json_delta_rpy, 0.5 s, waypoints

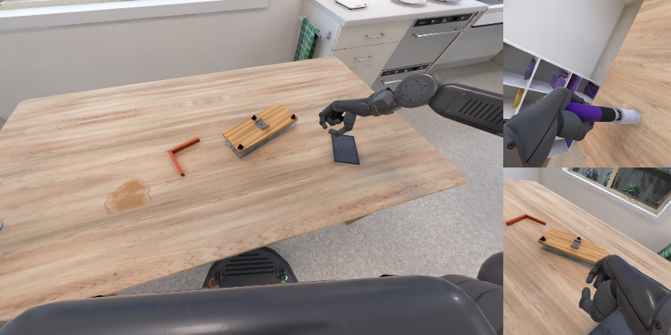R 480 -268 156, -13 28 -95, 87 49 2, 2, tips 17 35 106, 18 59 107, 6 43 74, -10 40 66, -22 39 60. L 242 797 180, -26 0 -97, -18 -98 5, 0, tips 17 -43 122, 22 -53 124, 6 -47 120, -10 -43 56, -22 -42 51. Base. Head -3 53. Camera 107 -2 555, 53 -4 -85, -6 -100 1

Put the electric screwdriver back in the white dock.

{"right": {"position": {"x": -0.1, "y": -0.3, "z": -0.1}, "rotation": {"roll": 0.0, "pitch": 0.1, "yaw": -0.1}, "grip": 0.01, "thumb": {"thumb_x": 0.1, "thumb_y": 0.0, "thumb_z": 0.0}, "index": {"index_x": -0.1, "index_y": 0.2, "index_z": 0.0}, "middle": {"middle_x": -0.1, "middle_y": 0.0, "middle_z": 0.1}, "ring": {"ring_x": 0.0, "ring_y": -0.1, "ring_z": -0.7}, "little": {"little_x": 0.1, "little_y": 0.0, "little_z": -0.4}}, "left": {"position": {"x": -1.9, "y": 0.0, "z": 1.5}, "rotation": {"roll": -0.5, "pitch": -0.9, "yaw": 0.0}, "thumb": {"thumb_x": 1.9, "thumb_y": -15.1, "thumb_z": -6.2}, "index": {"index_x": -1.2, "index_y": 10.6, "index_z": -4.7}, "middle": {"middle_x": -0.2, "middle_y": 1.1, "middle_z": -0.1}, "ring": {"ring_x": 0.1, "ring_y": 0.2, "ring_z": 0.0}, "little": {"little_x": 0.4, "little_y": 0.0, "little_z": 0.1}}}
